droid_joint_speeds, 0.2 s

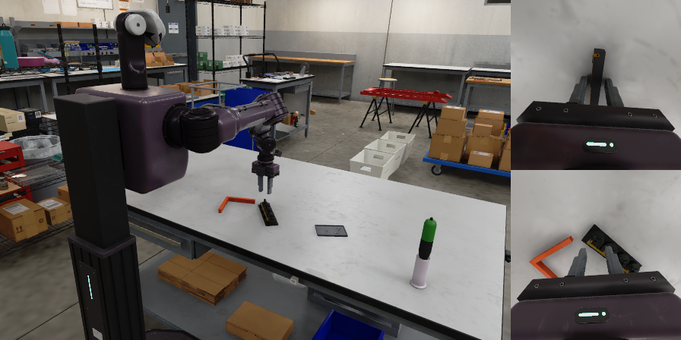R joints 95 10 -125 61 -63 20 -33, 594 -116 85, 0 -2 -100, -4 -100 2, 33. L joints 82 42 -122 40 -58 24 -37, 559 494 15, 0 0 -100, 72 -69 0, 32. Torso joints 728. Base. Camera -655 -864 719, 79 51 -35, 55 -84 2

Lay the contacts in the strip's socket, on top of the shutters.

[0.00, 0.00, 0.00, 0.00, 0.00, 0.00, 0.00, 0.70, -0.01, -0.03, -0.01, -0.06, 0.00, 0.04, -0.02, 0.93, 0.000, 0.000, 0.000, 0.00]
